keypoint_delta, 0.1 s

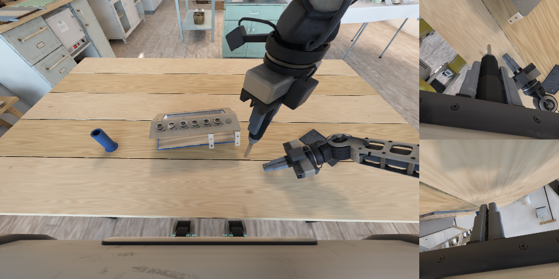R 197 453 200, -86 51 -8, 7 -4 -100, 2. L 104 221 195, -1 100 0, 80 1 61, 28. Base. Head 0 55. Camera 488, 0 82 57, 100 0 0

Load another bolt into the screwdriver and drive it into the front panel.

R475510489491484497491486506 L519532492480500484526501516 B500500500
